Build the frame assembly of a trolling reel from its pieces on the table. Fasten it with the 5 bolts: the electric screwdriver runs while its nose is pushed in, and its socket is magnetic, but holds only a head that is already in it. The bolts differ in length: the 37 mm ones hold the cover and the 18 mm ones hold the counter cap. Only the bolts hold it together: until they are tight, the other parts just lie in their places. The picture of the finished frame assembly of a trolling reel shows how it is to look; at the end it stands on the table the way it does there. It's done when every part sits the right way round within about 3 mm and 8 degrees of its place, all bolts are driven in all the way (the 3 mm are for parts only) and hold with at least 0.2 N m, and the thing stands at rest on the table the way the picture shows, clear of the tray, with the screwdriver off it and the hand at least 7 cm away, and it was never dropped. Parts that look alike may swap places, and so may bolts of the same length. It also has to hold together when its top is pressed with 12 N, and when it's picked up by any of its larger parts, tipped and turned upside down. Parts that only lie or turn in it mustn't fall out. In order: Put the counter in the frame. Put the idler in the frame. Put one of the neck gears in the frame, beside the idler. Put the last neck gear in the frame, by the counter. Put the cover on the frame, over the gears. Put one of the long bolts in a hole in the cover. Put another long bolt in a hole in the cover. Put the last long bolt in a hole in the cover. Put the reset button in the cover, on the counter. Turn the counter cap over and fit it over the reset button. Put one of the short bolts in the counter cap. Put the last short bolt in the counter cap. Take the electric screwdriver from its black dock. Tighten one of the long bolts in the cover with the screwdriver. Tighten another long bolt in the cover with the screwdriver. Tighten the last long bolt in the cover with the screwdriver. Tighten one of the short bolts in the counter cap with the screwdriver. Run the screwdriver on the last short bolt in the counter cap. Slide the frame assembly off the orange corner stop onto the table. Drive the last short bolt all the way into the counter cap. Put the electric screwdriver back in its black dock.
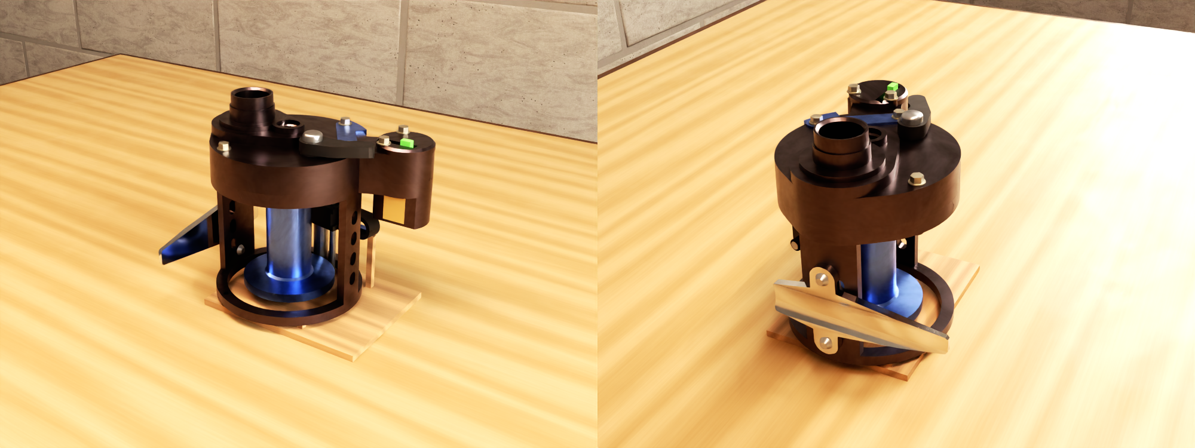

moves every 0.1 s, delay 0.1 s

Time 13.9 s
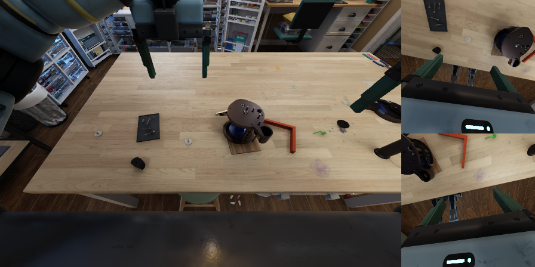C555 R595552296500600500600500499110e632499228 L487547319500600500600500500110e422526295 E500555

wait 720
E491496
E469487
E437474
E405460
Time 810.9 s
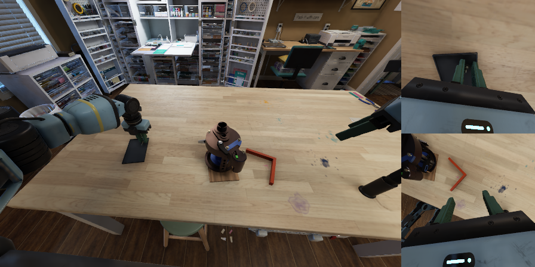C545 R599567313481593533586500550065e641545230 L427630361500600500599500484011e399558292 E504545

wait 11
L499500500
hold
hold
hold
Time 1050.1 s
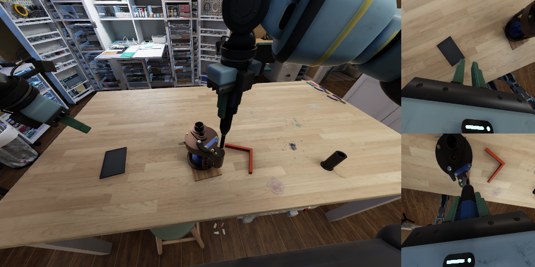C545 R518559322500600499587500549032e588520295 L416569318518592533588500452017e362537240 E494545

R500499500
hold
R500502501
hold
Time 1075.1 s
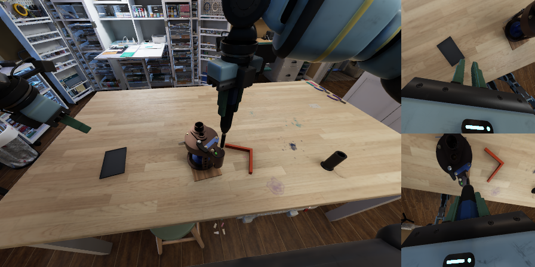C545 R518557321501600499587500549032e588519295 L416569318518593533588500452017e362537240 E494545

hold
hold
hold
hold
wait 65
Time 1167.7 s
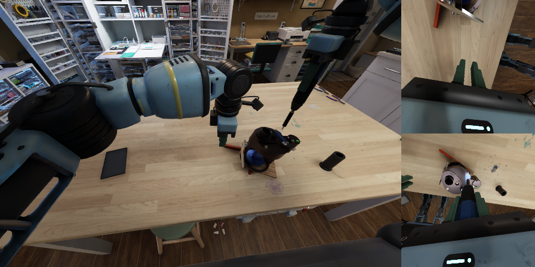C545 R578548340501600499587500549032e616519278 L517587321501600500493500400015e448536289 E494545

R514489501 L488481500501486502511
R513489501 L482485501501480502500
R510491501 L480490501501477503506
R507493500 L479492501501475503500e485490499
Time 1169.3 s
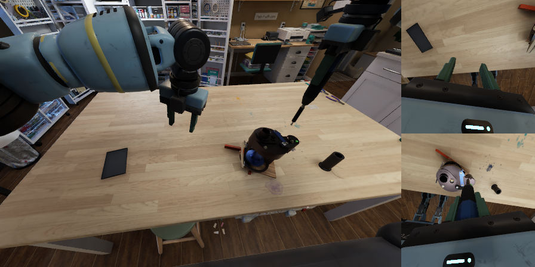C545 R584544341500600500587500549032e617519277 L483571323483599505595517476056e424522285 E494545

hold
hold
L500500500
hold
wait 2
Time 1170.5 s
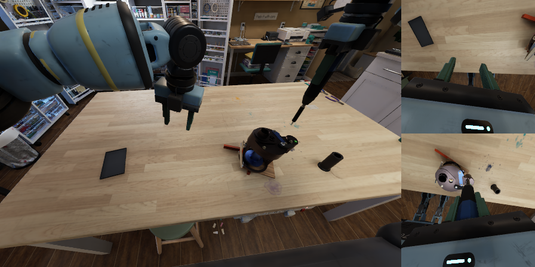C545 R585544341500600500587500549032e618519277 L482571323483598505597518481056e424521285 E494545

B500480500
B500476500
B500473500
B500471499
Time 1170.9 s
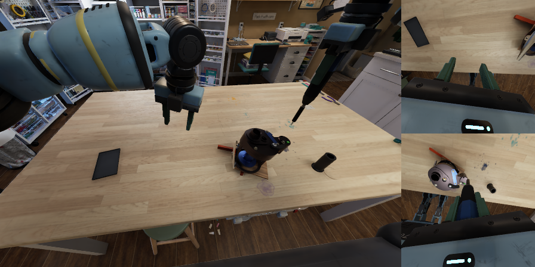C545 R585544341500600500587500549032e619519277 L482571323483598505597518481056e425521285 E494545

B500469499
B501467500
B501465500
B500463500
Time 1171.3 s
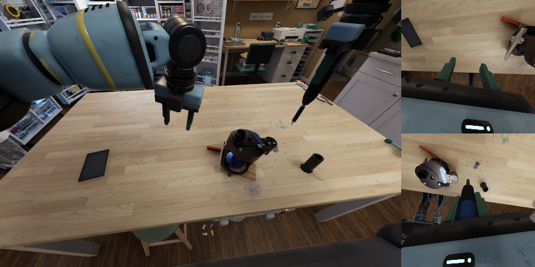C545 R585544341500600500587500549032e617519277 L482571323483598505597518481056e424521285 E494545

B500462500
B500462500
B500463500
L499500500 B500463500
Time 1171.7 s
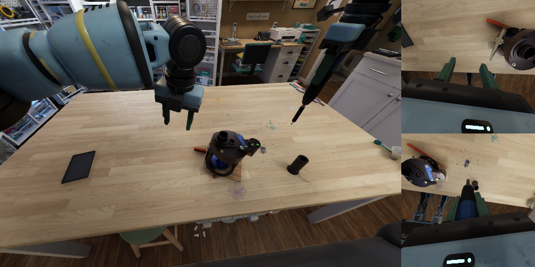C545 R584544341500600500587500549032e619519278 L482570323483598505597518481056e425521285 E494545

B500464499
B500465499
B500467500
B500469500
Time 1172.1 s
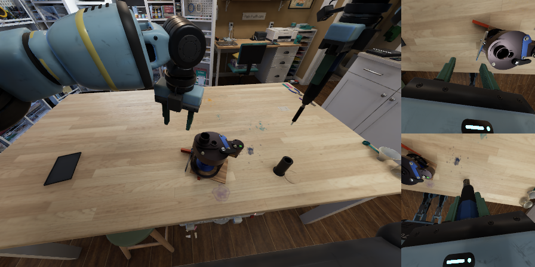C545 R584544341500600500587500549032e618519278 L482570323482598505597518481056e425521285 E494545

B500471500
B501474500
B501477500
B500480500
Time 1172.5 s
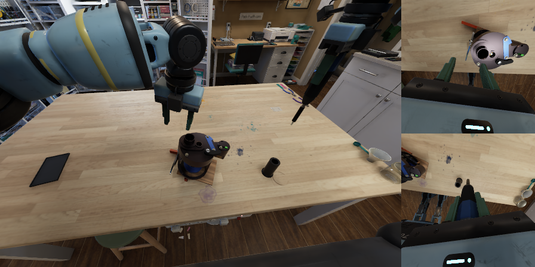C545 R584544341500600500587500549032e618519277 L482570323482598505597518481056e424521285 E494545

B500484500
B500488500
B500492500
B500495500
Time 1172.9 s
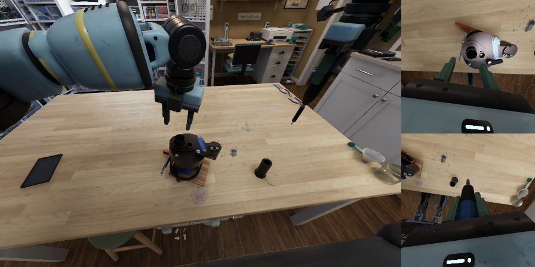C545 R584544341500600500587500549032e617519277 L482570323482598505597518481056e423521285 E494545

hold
hold
hold
hold
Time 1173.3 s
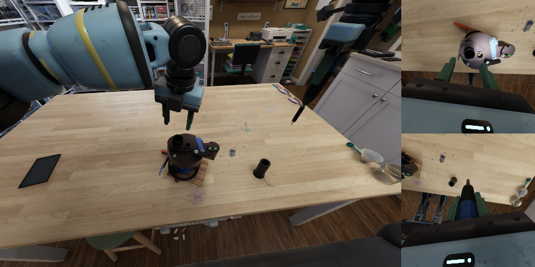C545 R584544341500600500587500549032e617519277 L482570323483598505597518481056e423521285 E494545

hold
hold
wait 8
L500504500
L501512500
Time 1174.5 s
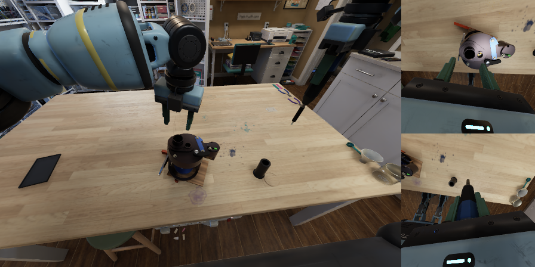C545 R584544341500600500587500549032e617519277 L482571323483598505597518481056e423522285 E494545

L501517500
L500516500
L500511500
L500505500
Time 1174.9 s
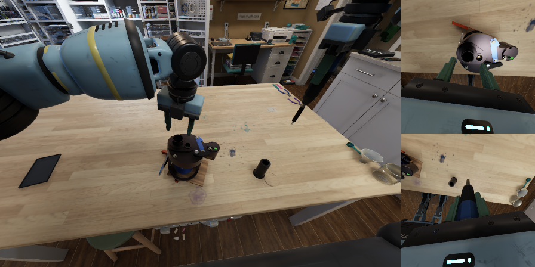C545 R584544341500600500587500549032e617519277 L482578323482598505597518481056e423525286 E494545

L500501500
hold
hold
hold
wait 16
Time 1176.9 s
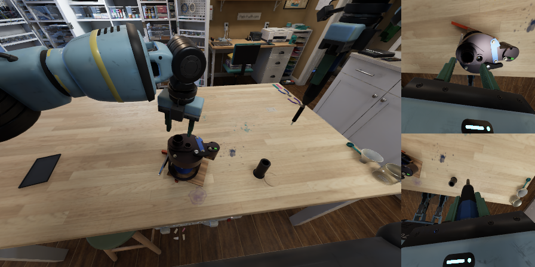C545 R584544341500600500587500549032e617519277 L482578324483598505597518481056e423525286 E494545

hold
hold
hold
hold
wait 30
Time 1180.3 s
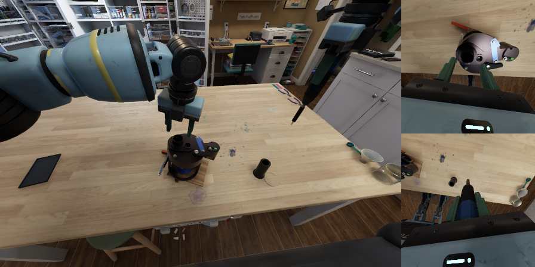C545 R584544341500600500587500549032e617519277 L482578324483598505597518481056e423525286 E494545

hold
hold
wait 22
L500501500
L499503500
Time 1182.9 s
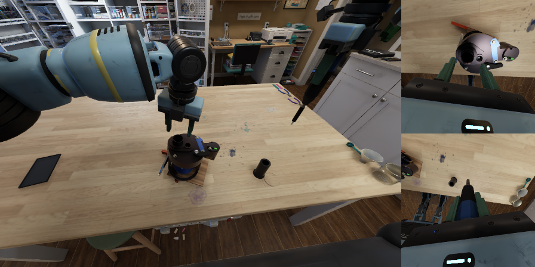C545 R584544341500600500587500549032e617519277 L482578324483598505597518481056e423525286 E494545

L499505500
L499506500
L499506500
L498505500
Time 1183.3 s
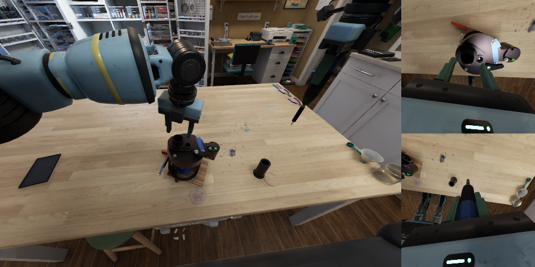C545 R584544341500600500587500549032e617519277 L482580324482598505597518481056e422527286 E494545

L498505500
L499506500500500501500
L499506500
L498505500
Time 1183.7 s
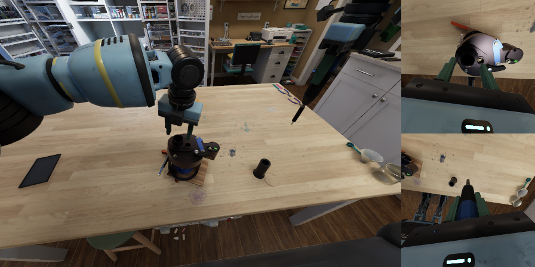C545 R585544341500600500587500549032e617519277 L481583324482598505596519481056e422528287 E494545

L498505500
L498505500
L498506500
L498506500
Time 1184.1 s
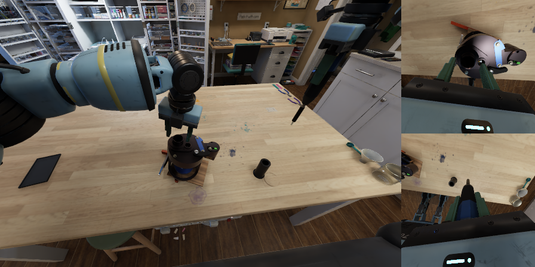C545 R585544341500600500587500549032e617519277 L481585324482598505596519481056e422529287 E494545

L499506500
L500505501
L500505501
L499505500
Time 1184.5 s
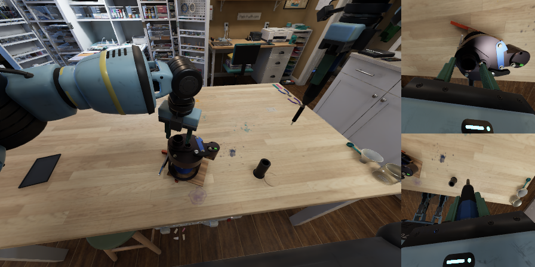C545 R585544341500600500587500549032e617519277 L480587324482598505596519481056e421531287 E494545

L498505500e499499500
L498505500
L499504500
L500503500
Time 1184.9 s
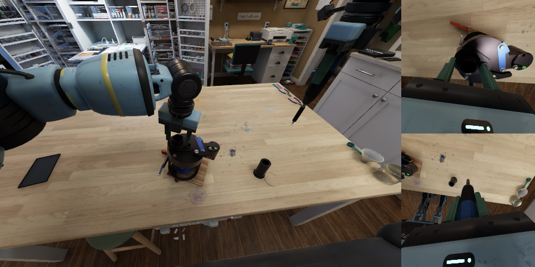C545 R585544341500600500587500549032e617518277 L480589324482598505596519481056e421530287 E494545

hold
hold
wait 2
L500500500500500500460
L499500500500500500460
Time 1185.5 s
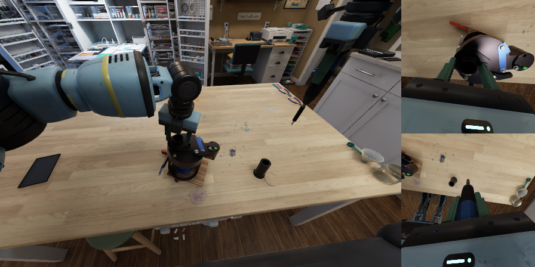C545 R585544341500600500587500549032e617518277 L480590324482598505596519481056e421531287 E494545

L499500499500500500460
L499500499500500500490
L500500499500500500490
L500500499500500500490
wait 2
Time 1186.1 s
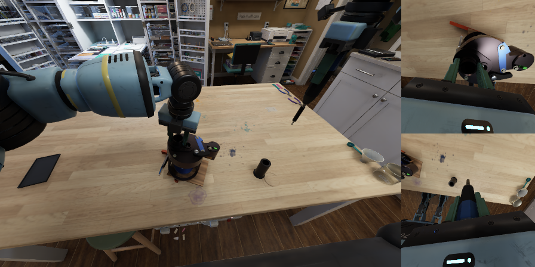C545 R585544341500600500587500549032e617518277 L480590324482598505596519481038e421531287 E494545

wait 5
L499499500
L499497500
L499496500
L500494500
L499492499
L499490499
L499488500
L500487500
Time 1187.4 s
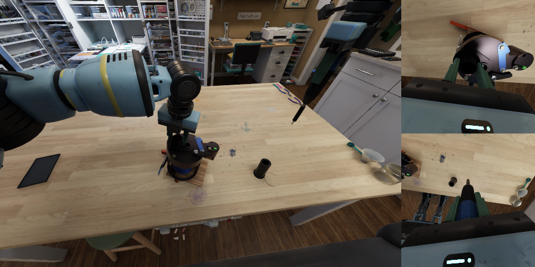C545 R585544341500600500587500549032e617518277 L479589324481598505596519481039e421530286 E494545

hold
L502490499
hold
hold
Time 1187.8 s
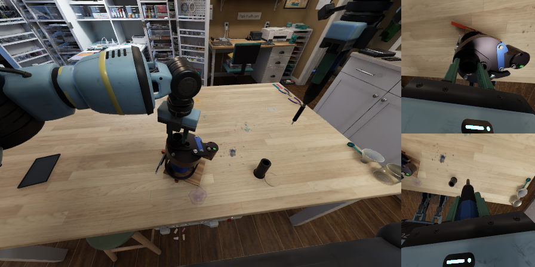C545 R585544341500600500587500549032e617518277 L479587324481598505596520481039e421529286 E494545

hold
hold
hold
hold
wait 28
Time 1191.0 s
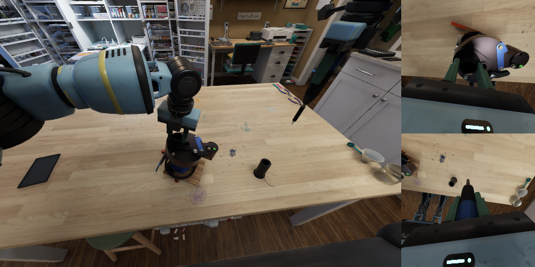C545 R585544341500600500587500549032e617518277 L479587324481598505596519481038e421529286 E494545

hold
hold
hold
hold
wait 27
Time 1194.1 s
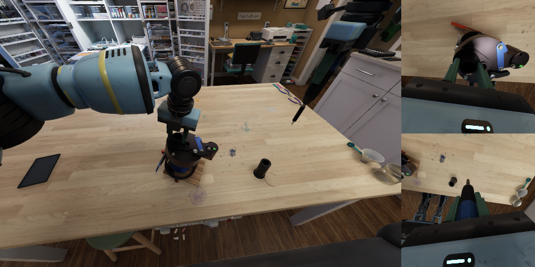C545 R585544341500600500587500549032e617518277 L479587324481598505596519481038e421529286 E494545

hold
hold
hold
hold
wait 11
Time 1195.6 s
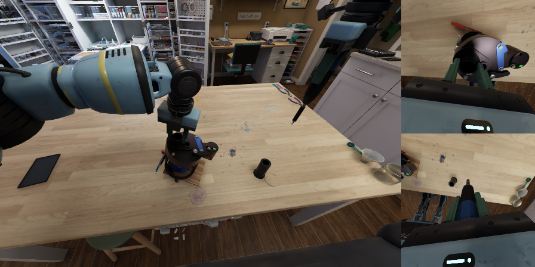C545 R585544341500600500587500549032e617518277 L479587324481598505596519481038e421529286 E494545

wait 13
L500492499
L500491498
L501490498
L501489498
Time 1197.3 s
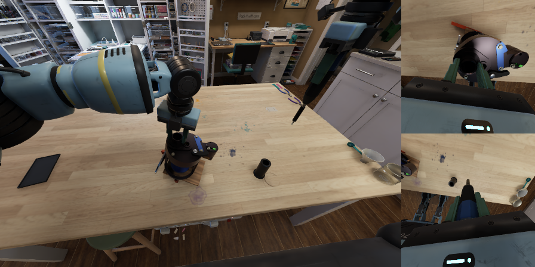C545 R585544341500600500587500549032e617518277 L479587324481598505596519481039e421529286 E494545

L501489499
L501490499
hold
hold
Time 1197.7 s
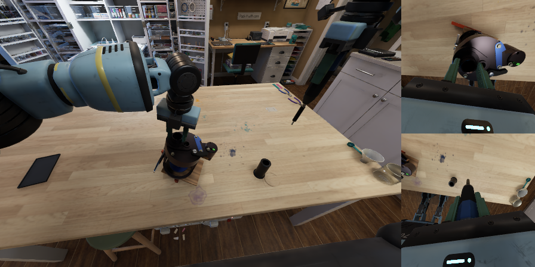C545 R585544341500600500587500549032e617518277 L479585324482598505596519481038e421528286 E494545

L501495499500500500490
L502495499500500500490
L502495499500500499490
L501495499
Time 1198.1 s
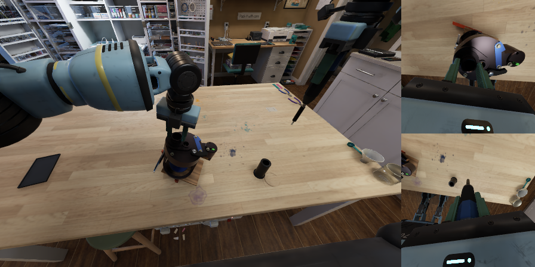C545 R585544341500600500587500549032e617518277 L479585324480598505596520481037e421528286 E494545

hold
hold
hold
hold
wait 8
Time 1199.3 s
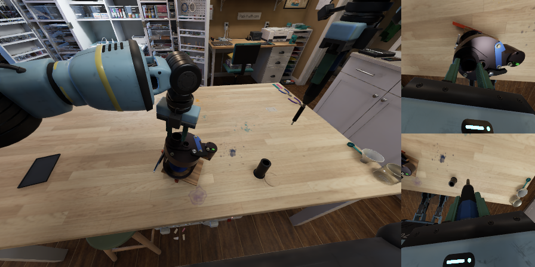C545 R585544341500600500587500549032e617518277 L479585324481598505596520482037e421528286 E494545

hold
hold
hold
hold
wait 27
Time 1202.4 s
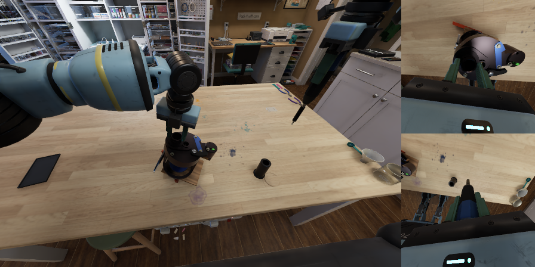C545 R585544341500600500587500549032e617518277 L479585324481598505596520481037e421528286 E494545

hold
hold
hold
hold
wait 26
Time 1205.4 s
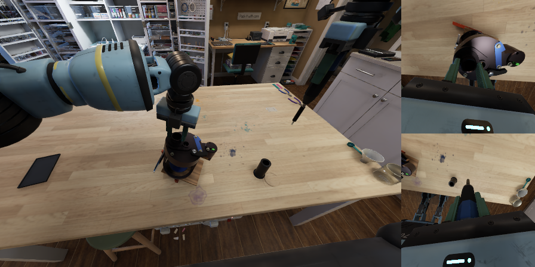C545 R585544341500600500587500549032e617518277 L479585324481598505596520481037e421528286 E494545

hold
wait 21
L501495499
L500495499
L500496499500500498500
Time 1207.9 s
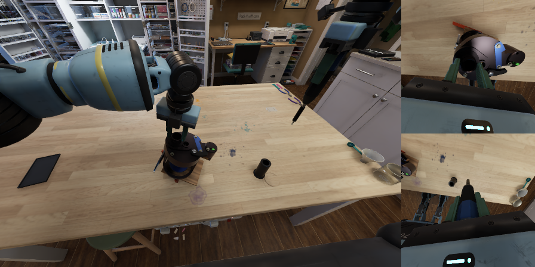C545 R585544341500600500587500549032e617518277 L479585324481598505596520481037e421528286 E494545

L500496499
L500496499
L500496499499500498500
L500496499
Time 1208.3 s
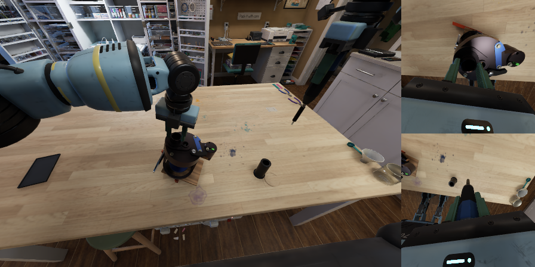C545 R585544341500600500587500549032e617518277 L479585324482598505596519481037e420529286 E494545

L500497499
hold
L501497499500500498500
L500498500
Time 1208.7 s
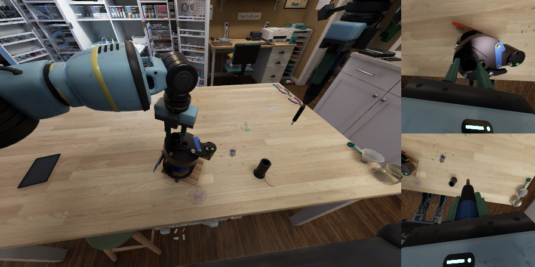C545 R585544341500600500587500549032e617518277 L478585324483598504597518481037e419529286 E494545

hold
L500499499
L501499499
hold
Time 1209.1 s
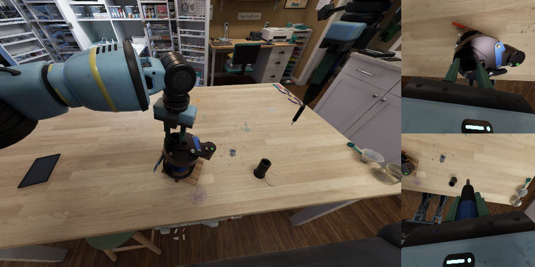C545 R585544341500600500587500549032e617518277 L478585325484599505597517481037e418529286 E494545

L502498499499500499490
L502498499499500499490
L502498499500500498490
hold
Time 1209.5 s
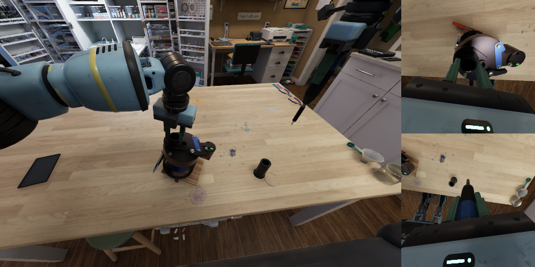C545 R585544341500600500587500549032e617518277 L477585325484599504597517481036e418529286 E494545

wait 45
L502499499500500499500
L501499499
L500500498500500500500
L500501498499500501500
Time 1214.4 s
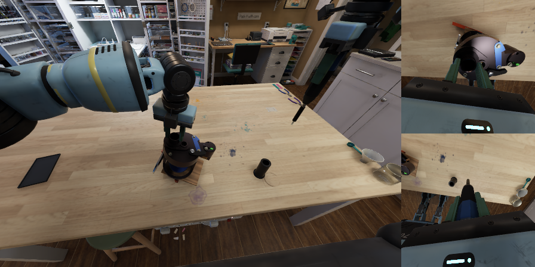C545 R585544341500600500587500549032e617518277 L477585325484599505597517481036e418529286 E494545

hold
hold
hold
hold
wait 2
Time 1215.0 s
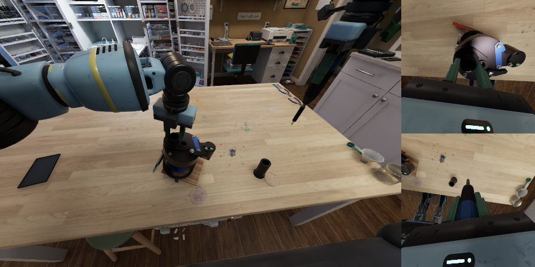C545 R585544341500600500587500549032e617518277 L477585325483598504597518481036e419529286 E494545

hold
hold
hold
hold
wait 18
